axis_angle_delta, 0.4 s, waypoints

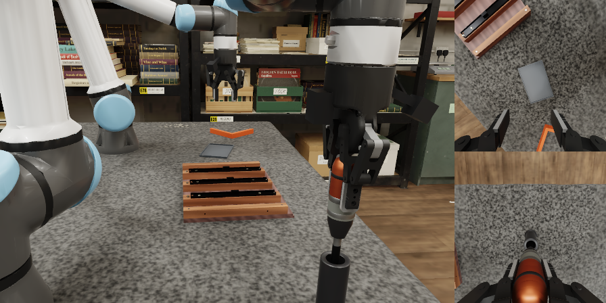R 523 -443 206, -1 0 -100, 0 -100 0, 34. L 441 364 202, 0 -1 -100, -82 57 -1, 63. Camera 337 -841 379, 9 95 -30, 100 -9 1

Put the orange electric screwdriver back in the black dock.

right position: -0.1 0.1 -3.9; rotation: -0.51 -0.86 0.01 0.3; gripper: 0.0
